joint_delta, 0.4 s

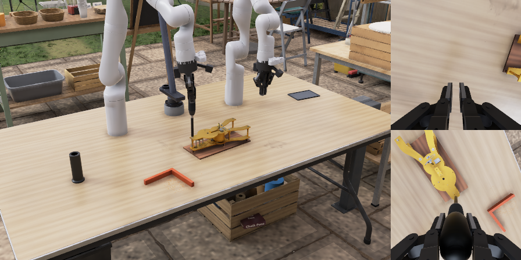R joints 46 12 25 104 -11 60 -136, 415 -143 260, 7 11 -99, 87 -50 0, 34. L joints 10 8 2 127 0 44 -19, 338 286 171, 0 0 -100, 20 -98 0, 11. Camera 1775 -953 876, -77 47 -44, 52 85 -1

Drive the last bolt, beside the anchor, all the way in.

R500501500501500498501491 L500500500500500500500500
